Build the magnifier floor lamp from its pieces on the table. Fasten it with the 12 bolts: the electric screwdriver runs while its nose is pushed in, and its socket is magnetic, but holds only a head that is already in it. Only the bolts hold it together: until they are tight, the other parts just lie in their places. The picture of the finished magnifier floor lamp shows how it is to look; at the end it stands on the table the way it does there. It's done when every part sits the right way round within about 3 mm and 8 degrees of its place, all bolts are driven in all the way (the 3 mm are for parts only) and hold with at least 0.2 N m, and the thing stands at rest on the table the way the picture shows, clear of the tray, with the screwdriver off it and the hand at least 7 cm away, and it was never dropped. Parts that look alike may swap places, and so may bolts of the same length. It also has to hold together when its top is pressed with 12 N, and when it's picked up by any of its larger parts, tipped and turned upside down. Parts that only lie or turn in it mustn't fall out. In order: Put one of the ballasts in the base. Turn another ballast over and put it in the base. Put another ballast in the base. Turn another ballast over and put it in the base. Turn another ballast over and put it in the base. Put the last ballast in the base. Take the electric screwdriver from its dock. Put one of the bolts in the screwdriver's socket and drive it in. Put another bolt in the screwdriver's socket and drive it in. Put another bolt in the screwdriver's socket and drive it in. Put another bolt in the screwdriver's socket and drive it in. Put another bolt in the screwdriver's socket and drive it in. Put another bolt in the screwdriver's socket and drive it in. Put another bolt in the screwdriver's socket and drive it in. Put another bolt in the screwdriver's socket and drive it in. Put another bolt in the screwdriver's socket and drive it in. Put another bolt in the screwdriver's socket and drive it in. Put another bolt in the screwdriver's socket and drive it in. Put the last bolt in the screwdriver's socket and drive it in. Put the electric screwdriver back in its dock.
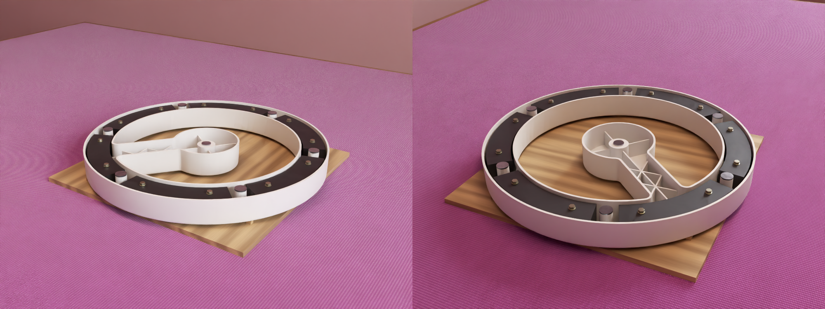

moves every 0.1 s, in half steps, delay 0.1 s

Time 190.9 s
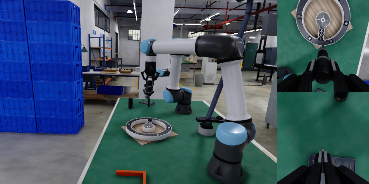C513 R523614683475588460414499552002 L521556563500600500400500502029

R482480392459500524500 L499496512500496500500
R478478391460500522500 L495492530500488500500
R478478391460500522500 L491484551500480500500
R484478392459500524500 L487480573500472500500
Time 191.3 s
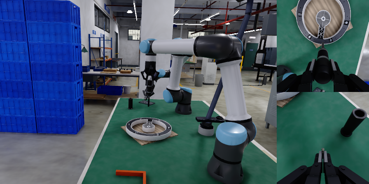C513 R519610663463571440414499552002 L520555567500600500400500498029

R488480392459500524500 L483476589500464500500
R488478390459500524500 L480476599500460500500
R488478392459498524500 L480478599500462500500
R486480394458498524500 L478480600500466500500
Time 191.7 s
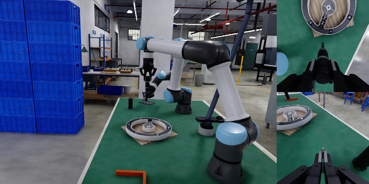C513 R516604637453541422414499552002 L516549587500600500405500469029

R486480400460500522500 L479486588502474500500
R487482404462502522500 L481500569502482500500
R492484417468502519500 L484510545502488500500
R496490439477500514500 L490518523
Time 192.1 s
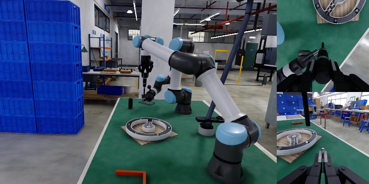C513 R513600615448511415414500552002 L512548604499600500412499452029

R497494464485500509500 L495514508
R500498482
R501500492496498502500 L498500500
R500500498
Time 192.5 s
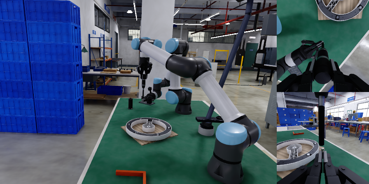C513 R512599608448500415415500552002 L511550606500600500413500451029

hold
hold
hold
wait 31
R500500500500500500508
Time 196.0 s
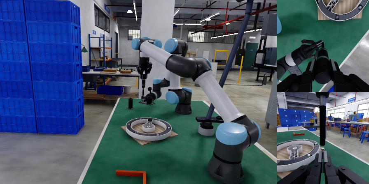C513 R512599608449500414414500551002 L511550606500600500413500451029

L500500500
L500504500
L500510500
L500512500
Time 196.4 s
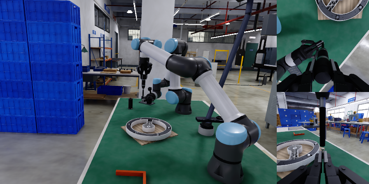C513 R512599608449500414414500551002 L511552606500600500413500451029

L498512500
L500510500
L500510500
L500514500
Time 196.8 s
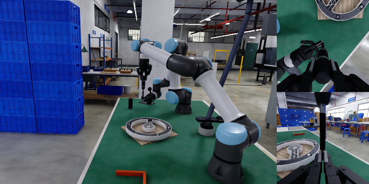C513 R512599608449500414414500551003 L511554606499600500413500451029

hold
L500508500
hold
L500504500
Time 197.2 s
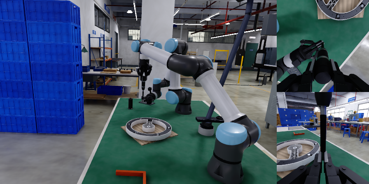C513 R512599608449500414414500551003 L511555606499600501413500451029

L500498500
L500498500
hold
L500498498
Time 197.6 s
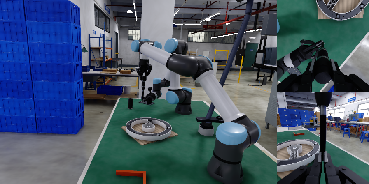C513 R512599608449500414414500551003 L511554606499600501413500451029

hold
hold
hold
hold
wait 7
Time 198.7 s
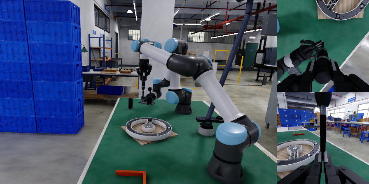C513 R512599608449500414414500551002 L511554606499600501413500451029

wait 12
R500500500500500500514
R500500500500500500503 L500498500498500500500
R502500502 L500498500
R505500509502502498500 L500498498
R508500521506502497500 L497496492
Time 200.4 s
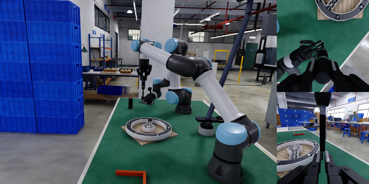C513 R512599609448500414414500552008 L511554606500600500413500451029

R512504541513502491500 L492498477
R516510564520502484500 L486504458
R518518588530504477500 L478514436
R514524604537504471500 L476522419
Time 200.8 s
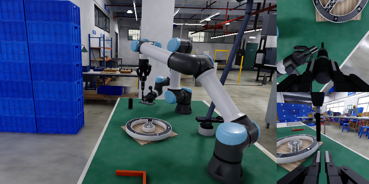C513 R516601620447514416415501553008 L509555599500600500413500451029

R514524608541504468500 L481528410
R512522606543504468500 L483530406
R510524605543506468500 L479534404
R510526607543506466500 L479538408
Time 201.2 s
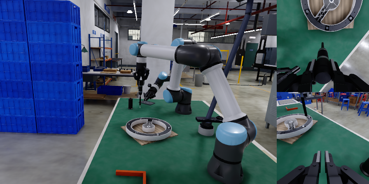C513 R519606643452548427418504557008 L504562580500600500413500452029

R514526608545506466500 L481542426
R517522612545506468500 L485542446
R517520612545506468500 L493538469
R518520608545506466500 L499526486
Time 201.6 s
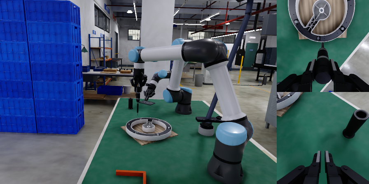C513 R522611667464578449422505562008 L500571565500600500413500451029

R516520608545506466500 L501512494
R512522608543506468500
R510524601543504468500 L500498502
R509526589541504470500
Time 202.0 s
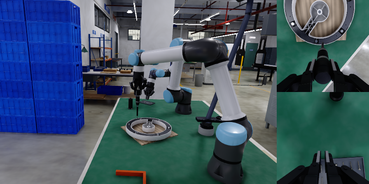C513 R525616690483596477425503566008 L500574564499600500413499451029

R508530567535504475500 L500500500
R506530543526504482500
R504524520517502490500
R501518508509500495500
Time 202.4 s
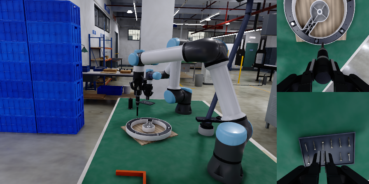C513 R527622703499600498428501569008 L500574564499600500413499451029

hold
hold
R500500500502500500500
hold
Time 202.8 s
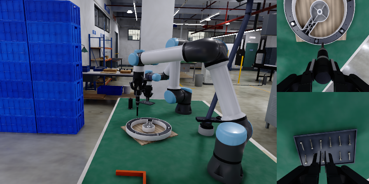C513 R527623703500600500428500569008 L500574564499600500413499451029

hold
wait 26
R500502498
R498504496500498500500 L500500498
R499506494 L500502498
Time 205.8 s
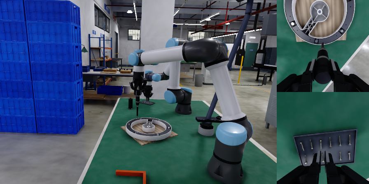C513 R527624703500600501427500569008 L500574564499600500413499451029

R499508494500498498500 L500504498
R497510494 L500506498
R497510494 L500506498
R499508494 L500506500
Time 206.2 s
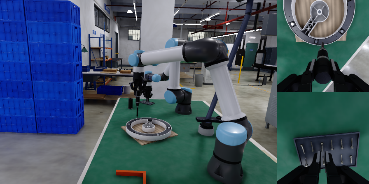C513 R527625701501600501427500568008 L500575564499600500413499451029

R499510494 L500506500
R498510496 L500504500
R500510498
R500508500
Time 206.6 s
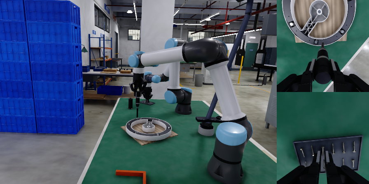C513 R526627700501600501427500568008 L500577564500600500413499451029

R500506500
R500504498
hold
R500502500 L500500500
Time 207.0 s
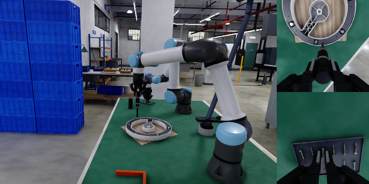C513 R526629700501600501427500568008 L500576564499600500413499451029

hold
hold
hold
hold
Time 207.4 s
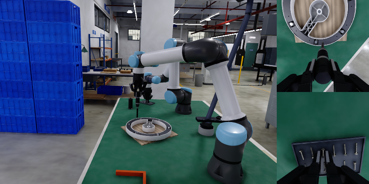C513 R526629700501600501427500568008 L500577564499600500413499451029

hold
hold
hold
hold
hold
R500500500500500500492
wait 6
R500492500 L500500500
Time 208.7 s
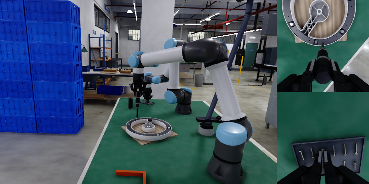C513 R526629700501600501427500568002 L500577564499600500413499451029

R500482500500500502500 L500502500
R498468496493498505500 L500506500
R497456490487498509500 L500508500
R496452476481498514500 L502508500
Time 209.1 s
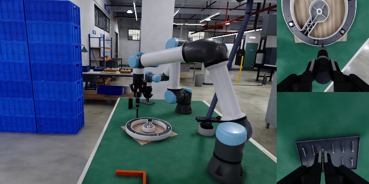C513 R526622699497600497426500567002 L500578564500600500413499451029

R494458457474498518500 L502508500
R490468439470496521500 L502506500
R487478426468496523500 L502502496502500500500
R488484418468496523500 L504500496
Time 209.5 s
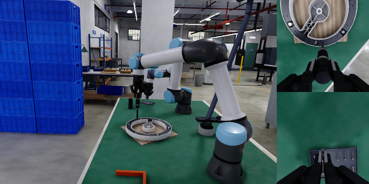C513 R524615687483596477424502565002 L501579564499600500413499451029

R488484414465496525500 L504500496
R486484414465496525500
R486484416466496523500 L500502500
R486484414468496523500 L498504502
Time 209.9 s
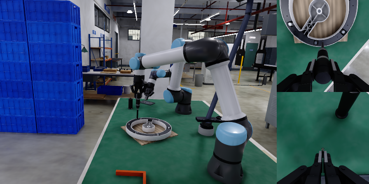C513 R521612669468584455422504562002 L501579563498600501413499451029

R488484414465496525500 L498506504
R488482416465496525500 L498508504
R488484416465494525500 L500510502
R488484414467494525500 L500510502
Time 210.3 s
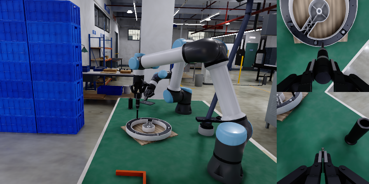C513 R519609653458567439420504560002 L500580564499600500413499451029

R488484414465496525500
R488482418466496523500
R488482418468496523500
R488482416467496525500 L500508500
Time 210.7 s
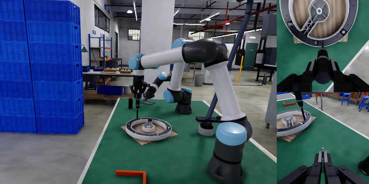C513 R516604633450540423417503555002 L500580564499600500413499451029

R490484415465496525500
R490484419467496525500 L500508502
R491484425470496523500 L500508502
R494486437474498518500
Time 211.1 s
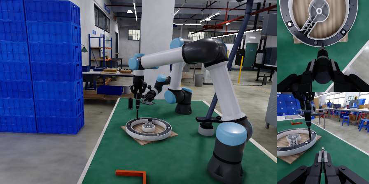C513 R513601615448512416415500553002 L500580564499600500413499451029

R494490453479498514500 L500508500
R497496474487498509500
R499500488
L500508502
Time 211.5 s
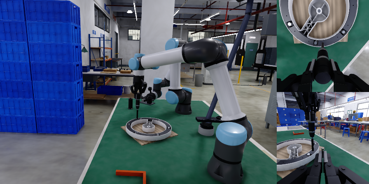C513 R512599608448501415415499552002 L500580564499600500413499451029

hold
hold
hold
hold
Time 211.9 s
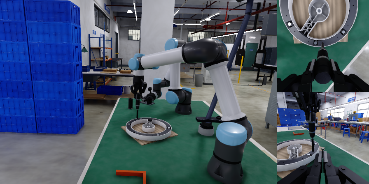C513 R512599608448500414414500552002 L500581564499600500413499451029

hold
hold
hold
hold
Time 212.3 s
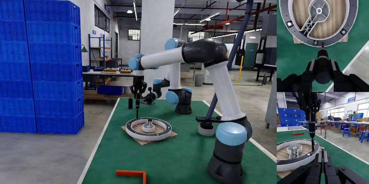C513 R512599608448500414414500552002 L500581564499600500413499451029

L500508500
hold
L500508502
L500508502
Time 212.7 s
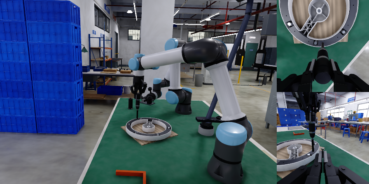C513 R512599608448500414414500552002 L500581564499600500413499451029

hold
L500508500
hold
L500508502
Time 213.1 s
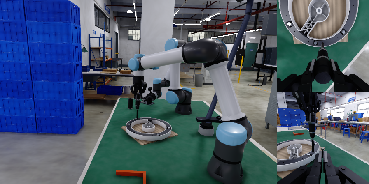C513 R512599608448500414414500552002 L500581564499600500413499451029

hold
L500510500
hold
hold
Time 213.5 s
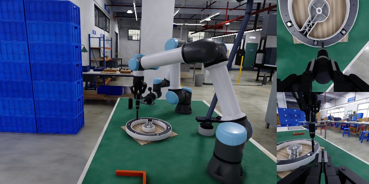C513 R512599608448500414414500552002 L500581564499600500413499451029

hold
L500510502
hold
hold
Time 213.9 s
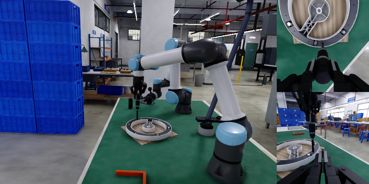C513 R512599608448500414414500552002 L500582564499600500413499451029

hold
L500510500
hold
hold
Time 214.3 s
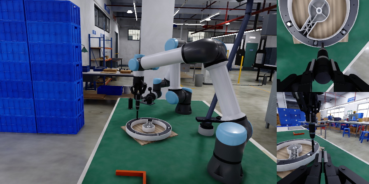C513 R512599608448500414414500552002 L500582564499600500413499451029

hold
L500510502
hold
L502510500
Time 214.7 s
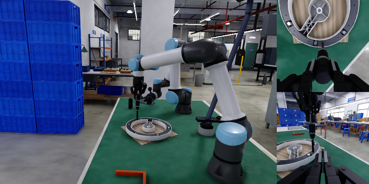C513 R512599608448500414414500552002 L500582564499600500413499451029

L502510500
hold
L500510502
hold
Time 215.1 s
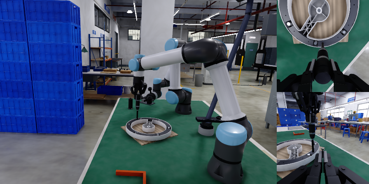C513 R512599608448500414414500552002 L500582564499600500413499451029

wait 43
L500508500
R500500500500500500507 L500504502
L500492502
L502480504
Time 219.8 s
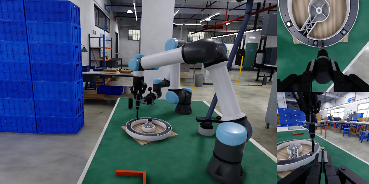C513 R512599608448500414414500552002 L500582564499600500413499451029

L505462515
L509440529
L514436548
L518438568
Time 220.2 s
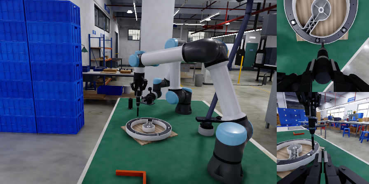C513 R512599608448500414414500552002 L502572568499600501413500451029

L518438580498500500500
L520438586
L520442588
L520446586
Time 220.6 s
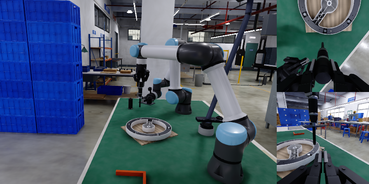C513 R512599608448500414414500552002 L506559586499600499413499451029

L520450582
L517454576
L510474559
L508496541500500500500
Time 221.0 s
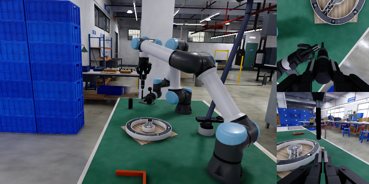C513 R512599608448500414414500552002 L510548603499600500413499451029

L502510522
L501514510
L500510502
L500504500
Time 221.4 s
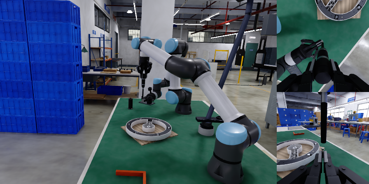C513 R512599608448500414414500552002 L511550607499600499413499451029

hold
hold
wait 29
L500500500
L500504498
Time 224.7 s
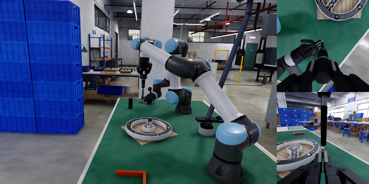C513 R512599608448500414414500552002 L511551607499600500413499451029

L500508498
L500510498
L502512498
L500512500
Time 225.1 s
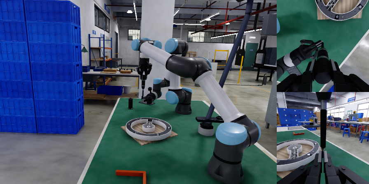C513 R512599608448500414414500552003 L511553606499600500413499451029

L500512500
L500512500
L500512500
hold
